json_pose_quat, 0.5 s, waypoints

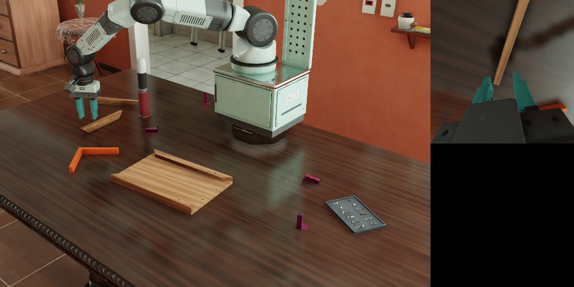R 385 -468 68, 0 0 -100, -55 84 0, 38. Camera 1365 983 815, -67 -58 -46, -65 76 0
{"arm": {"position": [0.385, -0.468, 0.068], "rotation": [0.000, -0.285, 0.958, -0.002], "gripper": 0.038}}

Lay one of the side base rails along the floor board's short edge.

{"arm": {"position": [0.367, -0.514, 0.066], "rotation": [-0.001, -0.049, 0.999, 0.000]}}
